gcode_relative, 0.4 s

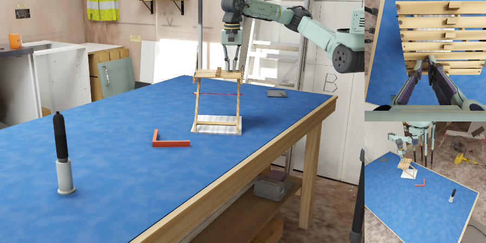R 656 135 223, 0 0 -100, 89 45 0, 12. Base. Camera -122 1554 529, 56 -77 -32, -81 -58 -1

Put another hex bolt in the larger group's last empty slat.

G91 G1 X0.0 Y0.0 Z0.0 A0.2 B-0.1 C0.0 S0.3
